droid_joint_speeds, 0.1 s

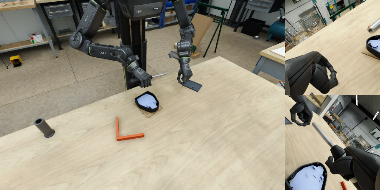R joints 1 46 -24 117 27 -46 16, 470 -212 131, 21 6 -98, 89 40 22, 0, tips 31 54 86, 16 29 61, 5 28 61, -7 24 59, -19 27 57. L joints 22 17 -48 98 12 -65 50, 491 3 90, -5 -24 -97, -99 12 2, 0, tips 15 -33 90, 16 -43 91, 5 -38 54, -9 -36 48, -18 -34 44. Torso joints 805. Base. Camera 947 -495 617, -63 34 -70, 49 87 -1

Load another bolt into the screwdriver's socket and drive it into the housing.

[0.00, 0.00, 0.00, 0.00, 0.00, 0.00, 0.00, 1.00, 0.003, 0.005, -0.018, 0.000, 0.000, 0.000, 0.000, 0.000, 0.000, 0.000, 0.000, 0.000, 0.000, 0.000, 0.000, -0.01, -0.07, 0.04, -0.01, -0.07, -0.06, 0.11, 1.00, 0.000, 0.000, 0.000, 0.000, 0.000, 0.000, 0.000, 0.000, 0.000, 0.000, 0.000, 0.000, 0.000, 0.000, 0.000, 0.000, 0.000, 0.000, 0.00]
